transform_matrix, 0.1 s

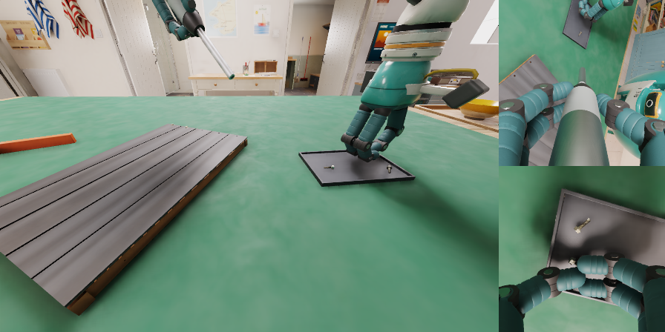R 443 -215 9, 2 -4 -100, -41 91 -4, 0, tips 0 -6 128, 12 4 129, -12 4 129. L 519 88 211, -47 -56 -68, -69 -25 68, 19, tips 0 20 145, 12 -16 147, -12 -16 146. Base. Camera 184 -1 157, 84 -1 -54, -1 -100 0
right matrix: -0.912 -0.409 0.020 0.443 -0.409 0.912 -0.040 -0.215 -0.002 -0.044 -0.999 0.009; gripper: 0.000; thumb: 0.000 -0.006 0.128; index: 0.012 0.004 0.129; middle: -0.012 0.004 0.129
left matrix: 0.554 -0.689 -0.467 0.519 -0.788 -0.253 -0.561 0.088 0.268 0.679 -0.683 0.211; gripper: 0.019; thumb: 0.000 0.020 0.145; index: 0.012 -0.016 0.147; middle: -0.012 -0.016 0.146
base: 0.000 0.000 0.000

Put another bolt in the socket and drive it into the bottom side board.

right matrix: -0.948 -0.318 -0.001 0.443 -0.318 0.948 -0.023 -0.211 0.008 -0.022 -1.000 0.023; thumb: 0.000 -0.004 0.127; middle: -0.012 0.003 0.129
left matrix: 0.550 -0.772 -0.319 0.496 -0.740 -0.272 -0.616 0.075 0.389 0.574 -0.721 0.194; gripper: 0.004; thumb: 0.000 -0.007 0.132; index: 0.012 0.008 0.135; middle: -0.012 0.006 0.137
